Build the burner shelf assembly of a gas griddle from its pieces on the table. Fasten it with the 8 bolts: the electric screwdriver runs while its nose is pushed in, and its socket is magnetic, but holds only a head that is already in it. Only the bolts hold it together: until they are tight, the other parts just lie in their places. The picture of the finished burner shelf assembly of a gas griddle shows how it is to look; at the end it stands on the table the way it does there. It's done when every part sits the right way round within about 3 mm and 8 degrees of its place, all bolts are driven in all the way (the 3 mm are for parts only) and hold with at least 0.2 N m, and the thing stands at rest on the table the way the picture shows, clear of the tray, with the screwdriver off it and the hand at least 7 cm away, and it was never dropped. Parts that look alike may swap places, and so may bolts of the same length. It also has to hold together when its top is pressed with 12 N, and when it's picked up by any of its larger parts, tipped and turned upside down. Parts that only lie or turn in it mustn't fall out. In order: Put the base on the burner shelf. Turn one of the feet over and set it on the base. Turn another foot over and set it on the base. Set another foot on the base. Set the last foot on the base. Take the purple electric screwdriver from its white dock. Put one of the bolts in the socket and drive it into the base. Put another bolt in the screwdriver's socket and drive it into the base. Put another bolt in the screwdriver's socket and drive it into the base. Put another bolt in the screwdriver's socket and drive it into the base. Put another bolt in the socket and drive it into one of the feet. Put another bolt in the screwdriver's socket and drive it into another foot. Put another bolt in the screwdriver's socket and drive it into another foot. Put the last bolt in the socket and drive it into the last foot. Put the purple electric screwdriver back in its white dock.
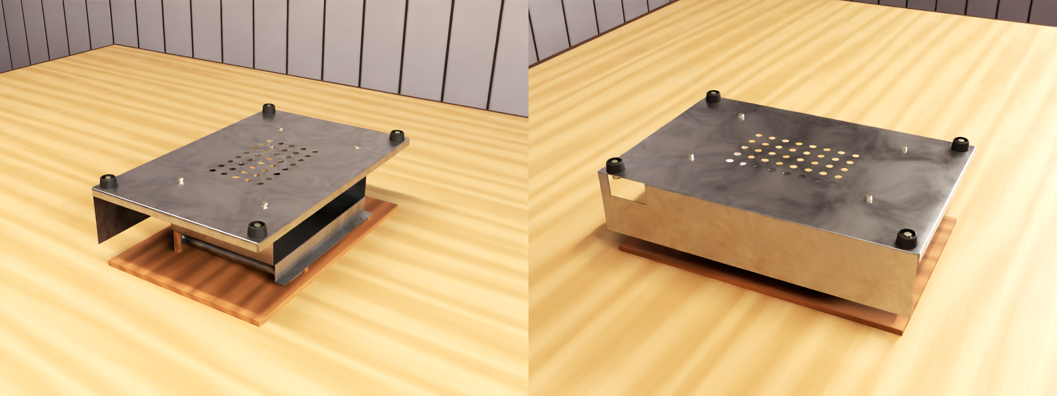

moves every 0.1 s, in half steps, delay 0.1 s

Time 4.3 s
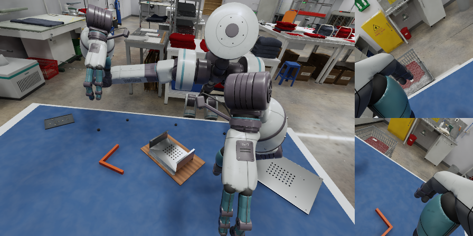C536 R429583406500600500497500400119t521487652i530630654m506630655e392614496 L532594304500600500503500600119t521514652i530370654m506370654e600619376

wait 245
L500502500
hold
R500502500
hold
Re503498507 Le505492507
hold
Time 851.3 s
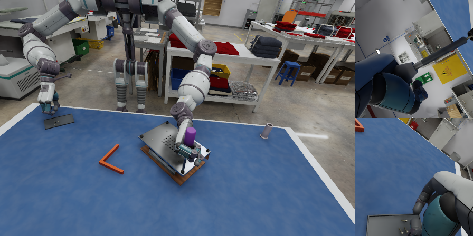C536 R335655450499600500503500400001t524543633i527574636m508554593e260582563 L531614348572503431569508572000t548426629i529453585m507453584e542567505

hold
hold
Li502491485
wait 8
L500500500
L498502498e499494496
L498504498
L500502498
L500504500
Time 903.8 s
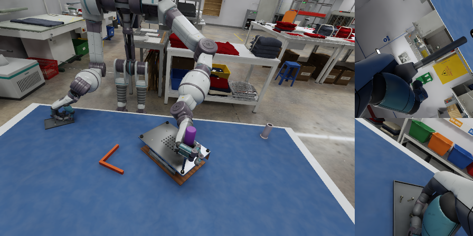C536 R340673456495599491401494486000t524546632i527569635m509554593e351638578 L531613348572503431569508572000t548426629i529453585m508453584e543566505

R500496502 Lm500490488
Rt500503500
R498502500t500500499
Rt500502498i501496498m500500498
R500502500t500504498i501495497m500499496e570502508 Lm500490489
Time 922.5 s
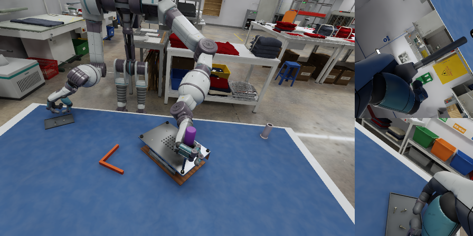C536 R340660456495599491402494480000t524543633i527573635m509554593e352638577 L531613348572503431569508572000t548426629i529453585m507453584e543566505

R500552502498488500500e431494516
R500536500e445492504
R500520500e460492498
R500510500
hold
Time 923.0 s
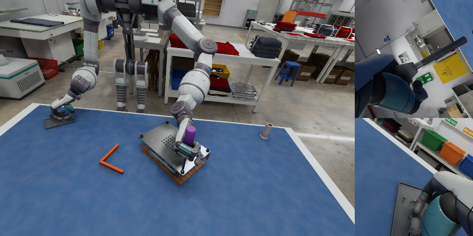C536 R340672456496599490405493470000t524543633i527573635m509554593e338637580 L531613348572503431569508572000t548426629i529453585m507453584e543566505

R500500500
hold
hold
hold
hold
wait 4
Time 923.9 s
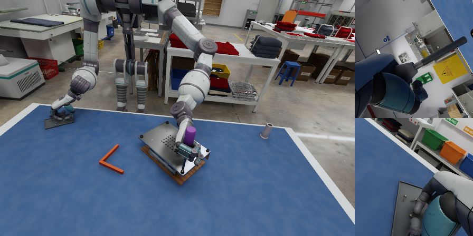C536 R340673456496599490405493471000t524543633i527573635m509554593e337637580 L531613348572503431569508572000t548426629i529453585m507453583e543566505

Lm500490488
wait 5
R500502500
hold
R500502502 Lm501490489
R500502502t500504500i500496500
hold
Rt500504500i501495500
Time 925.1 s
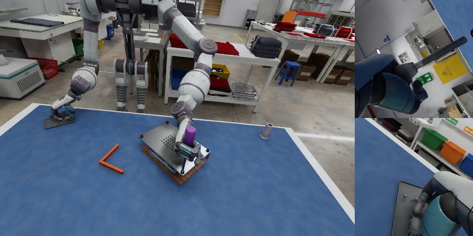C536 R340673456496599490405493471000t524544633i527573635m509554593e337637580 L531613348572503431569508572000t548426629i529453585m508453583e543566505

Rt500503500i501495500
Rt500503500 Lm500490489
R498502500t500503500i500497500
Rt500499500i499500500
Rt500501499i500498499m500500499
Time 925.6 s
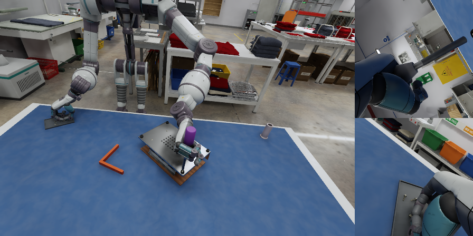C536 R340673456496599490405493471000t524549633i528566636m509554593e337637580 L531613348572503431569508572000t548426629i529453585m508453583e543566505

R500502500t501502499i501497498m500500496
Ri501496498
Ri500497499m500500496
Rm500500496
Rt500502499m500500496
